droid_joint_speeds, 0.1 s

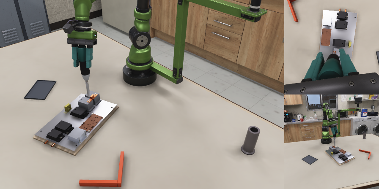R joints 26 -8 28 118 2 64 119, 345 73 240, 27 21 -94, 61 -79 0, 38. Camera 781 890 757, -54 -60 -59, -74 67 0

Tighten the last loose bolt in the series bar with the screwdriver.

[0.01, -0.46, -0.26, 0.24, 0.10, 0.33, -0.37, 1.00]
